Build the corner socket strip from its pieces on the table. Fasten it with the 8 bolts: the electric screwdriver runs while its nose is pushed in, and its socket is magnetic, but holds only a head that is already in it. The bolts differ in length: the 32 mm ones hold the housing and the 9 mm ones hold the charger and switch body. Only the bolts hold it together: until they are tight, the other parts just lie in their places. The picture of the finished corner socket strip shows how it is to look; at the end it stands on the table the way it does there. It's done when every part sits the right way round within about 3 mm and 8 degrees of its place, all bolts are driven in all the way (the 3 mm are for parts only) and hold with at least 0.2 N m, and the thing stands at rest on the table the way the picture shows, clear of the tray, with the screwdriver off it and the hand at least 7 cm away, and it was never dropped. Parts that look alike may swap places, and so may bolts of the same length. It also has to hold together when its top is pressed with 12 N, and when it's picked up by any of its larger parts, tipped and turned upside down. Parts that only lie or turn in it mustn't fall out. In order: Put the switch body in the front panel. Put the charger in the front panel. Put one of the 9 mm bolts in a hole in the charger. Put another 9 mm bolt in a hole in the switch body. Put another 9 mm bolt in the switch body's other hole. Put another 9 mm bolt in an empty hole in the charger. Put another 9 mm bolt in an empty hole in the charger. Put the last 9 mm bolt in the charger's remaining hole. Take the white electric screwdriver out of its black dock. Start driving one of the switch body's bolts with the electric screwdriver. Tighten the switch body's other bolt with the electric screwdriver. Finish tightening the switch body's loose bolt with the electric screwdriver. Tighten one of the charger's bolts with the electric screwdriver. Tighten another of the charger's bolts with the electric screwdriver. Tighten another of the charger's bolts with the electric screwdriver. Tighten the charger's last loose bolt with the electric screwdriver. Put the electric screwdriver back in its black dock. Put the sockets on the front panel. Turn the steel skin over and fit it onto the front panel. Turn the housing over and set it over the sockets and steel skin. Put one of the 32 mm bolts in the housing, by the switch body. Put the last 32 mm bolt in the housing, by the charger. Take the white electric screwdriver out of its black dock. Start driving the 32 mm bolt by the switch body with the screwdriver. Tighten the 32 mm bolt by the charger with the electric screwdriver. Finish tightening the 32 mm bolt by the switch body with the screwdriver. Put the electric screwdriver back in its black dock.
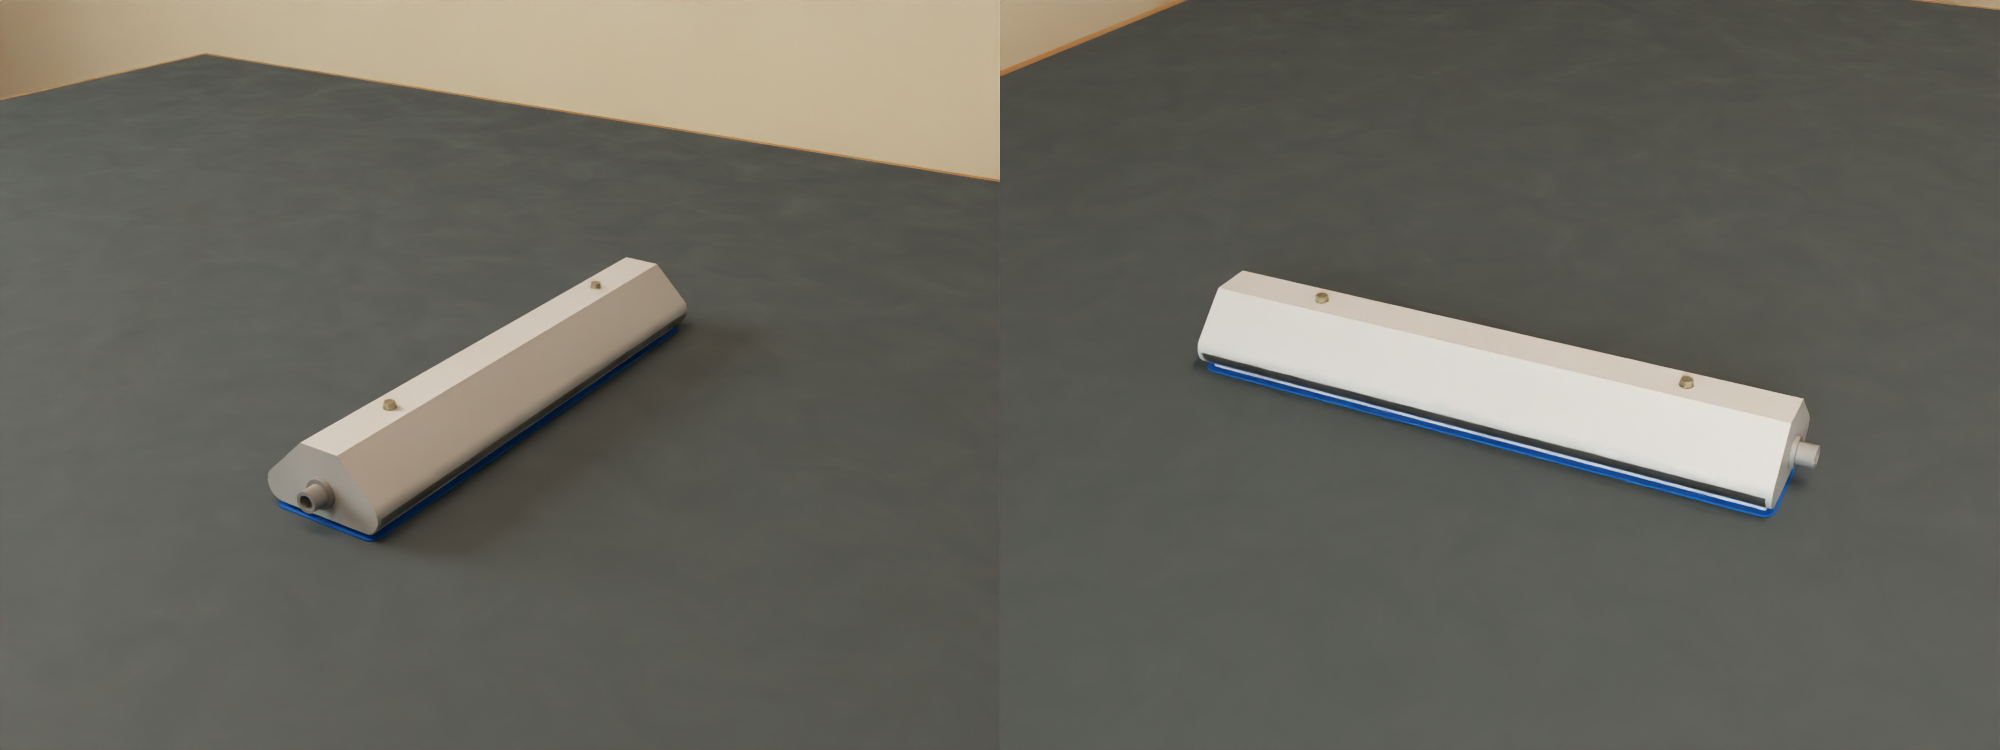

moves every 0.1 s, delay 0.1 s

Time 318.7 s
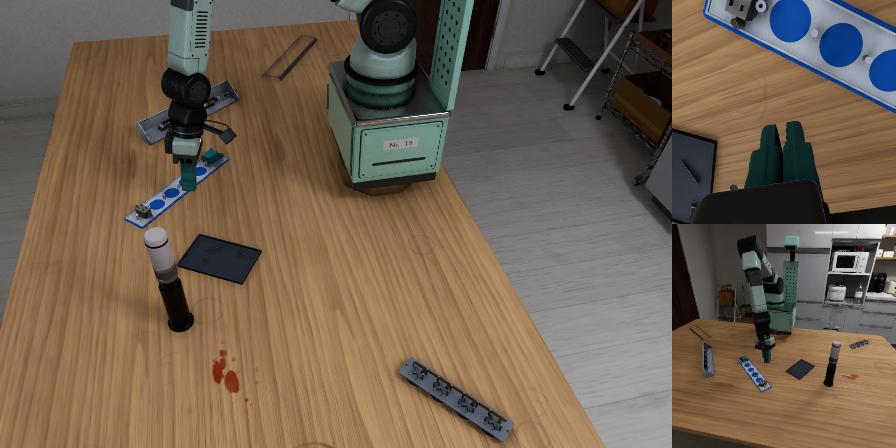C545 R421703485492598482496517598006e452571518

R493501537500510483500
R494501537500509483500
R495502535500509484500
R496503534500510484500
R497503534501509484500
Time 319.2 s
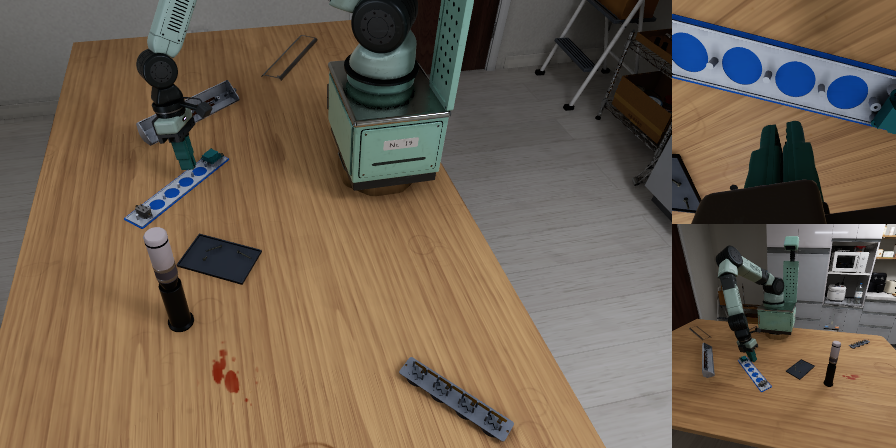C545 R418704505518597481519515597006e448583547

R499503534501509484500
R502503534501509484500
R503505533501508485500
R503508526500507487500
R502511518500505491500
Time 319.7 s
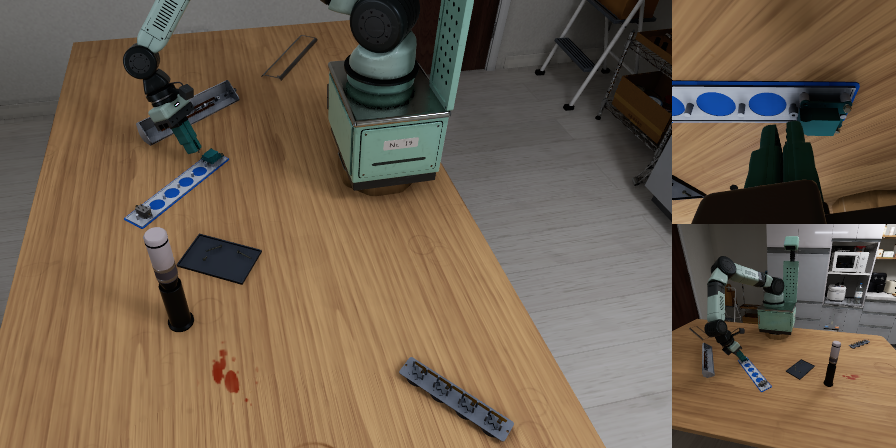C545 R418705522541588477538507592006e447594558

R500515509
R499513503
R500507500
hold
hold
